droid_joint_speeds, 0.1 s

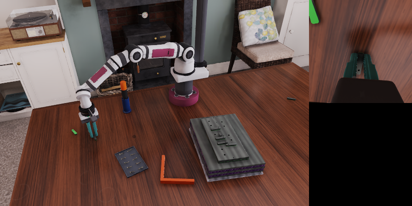R joints 72 70 49 -20 72 76, 172 -524 774, 0 0 -100, -22 98 0, 11. Camera 1127 -416 1604, -79 17 -59, 25 97 -5

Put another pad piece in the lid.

[0.00, -0.05, 0.02, -0.02, 0.05, -0.02, 0.89]
